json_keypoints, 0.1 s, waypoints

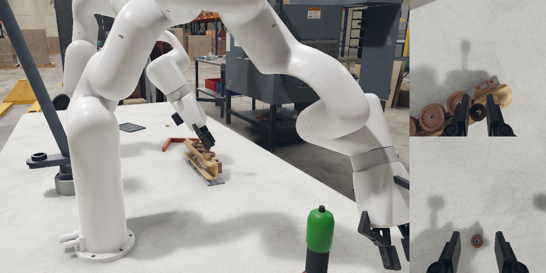R 529 -658 835, 0 -50 -87, -100 0 0, 45. L 398 -71 888, 45 -22 -87, -43 -90 0, 22. Camera 37 -1019 1201, 34 90 -29, 94 -35 -1
{"right": {"points": [528.6, -598.4, 939.4, 561.1, -658.3, 835.5, 496.3, -658.3, 835.4]}, "left": {"points": [344.4, -45.2, 992.0, 389.4, -89.9, 888.1, 407.4, -52.2, 888.0]}}

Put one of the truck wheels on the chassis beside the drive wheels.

{"right": {"points": [528.5, -598.2, 939.9, 561.0, -658.1, 836.0, 496.3, -658.1, 835.9]}, "left": {"points": [353.5, -49.9, 991.3, 399.2, -92.4, 887.1, 415.2, -58.2, 887.0]}}
